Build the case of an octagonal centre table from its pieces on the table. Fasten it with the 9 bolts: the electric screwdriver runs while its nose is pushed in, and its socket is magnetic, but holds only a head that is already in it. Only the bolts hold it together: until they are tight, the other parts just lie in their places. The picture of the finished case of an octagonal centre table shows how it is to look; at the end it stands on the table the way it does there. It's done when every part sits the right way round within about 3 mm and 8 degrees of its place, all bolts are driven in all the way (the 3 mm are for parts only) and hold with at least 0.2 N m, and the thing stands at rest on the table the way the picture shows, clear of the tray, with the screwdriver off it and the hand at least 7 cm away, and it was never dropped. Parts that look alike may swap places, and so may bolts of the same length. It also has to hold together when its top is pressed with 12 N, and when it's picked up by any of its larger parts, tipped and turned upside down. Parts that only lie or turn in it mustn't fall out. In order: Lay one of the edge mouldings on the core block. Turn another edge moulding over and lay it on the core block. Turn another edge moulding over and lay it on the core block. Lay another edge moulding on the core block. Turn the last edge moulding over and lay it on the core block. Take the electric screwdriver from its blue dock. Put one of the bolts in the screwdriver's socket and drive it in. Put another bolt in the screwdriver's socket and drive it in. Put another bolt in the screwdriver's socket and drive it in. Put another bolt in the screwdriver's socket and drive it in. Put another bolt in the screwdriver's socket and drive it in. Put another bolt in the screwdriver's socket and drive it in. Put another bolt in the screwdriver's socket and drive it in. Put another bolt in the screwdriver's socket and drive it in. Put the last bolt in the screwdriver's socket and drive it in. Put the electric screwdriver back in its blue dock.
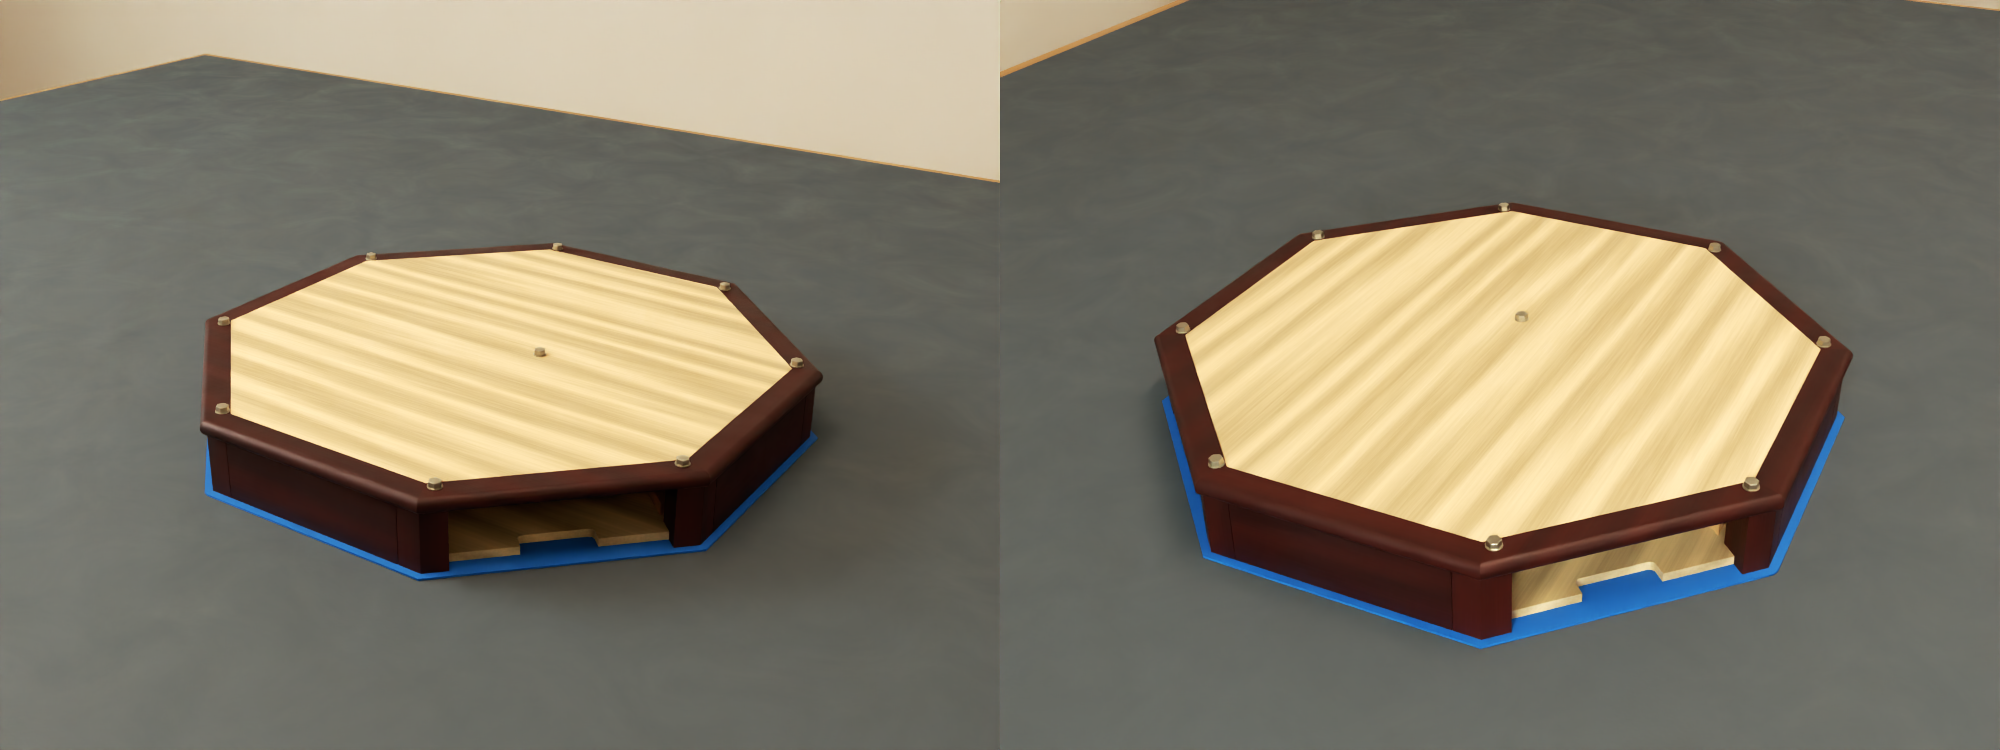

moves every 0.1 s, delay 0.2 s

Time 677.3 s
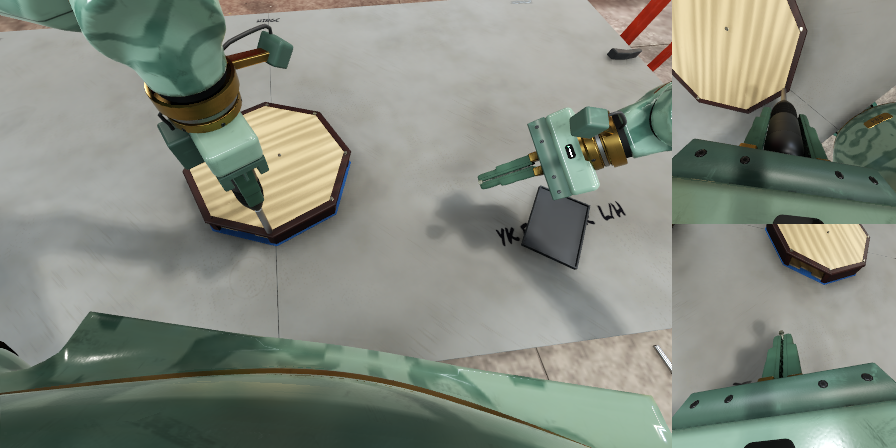C565 R556597314431572508486475596002e632537250 L470578299499600500555501417036e399517303

R494497499488513504500
R497499499
hold
hold
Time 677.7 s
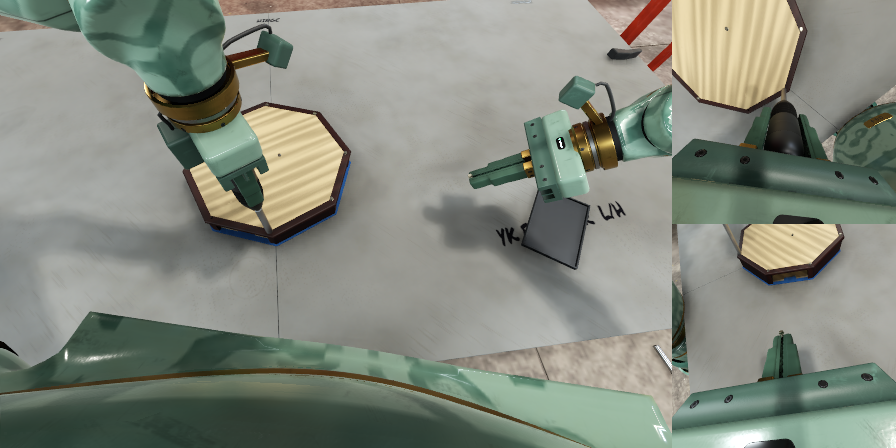C565 R553595313428568509513501599002e632536251 L470578299499600500555501417036e399517303

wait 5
L500501500
L499499500
L500497500
L500494500
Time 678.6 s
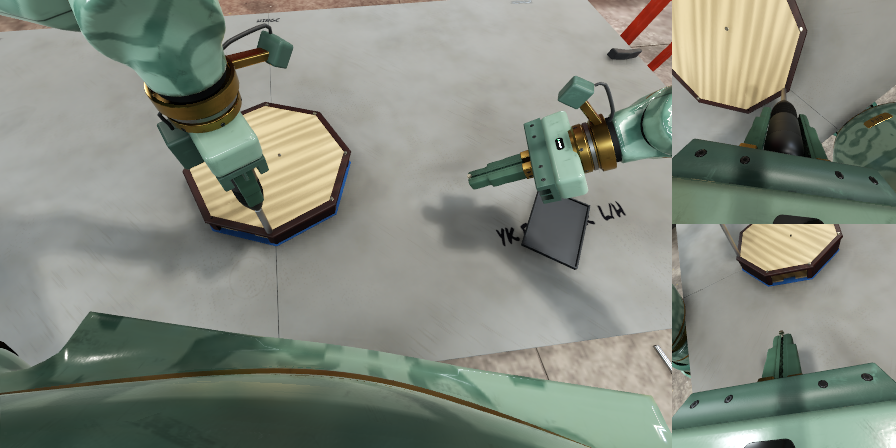C565 R553595313428568509513500599002e632536251 L470578299499600500555500416036e398517303

L501489500500500499500
L505483501500499498500
R500499499 L512481504500498495500
L520482508499498492500
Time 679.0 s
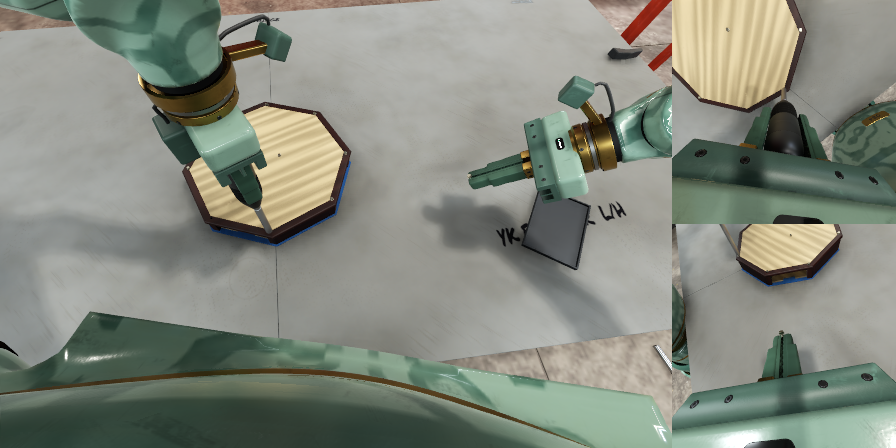C565 R553595313428568509513500599002e632536250 L471576299500600500555500416036e398515302

L527485512498497490500
L531488513498496488500
L532490513498496487500
L532490513498496487500
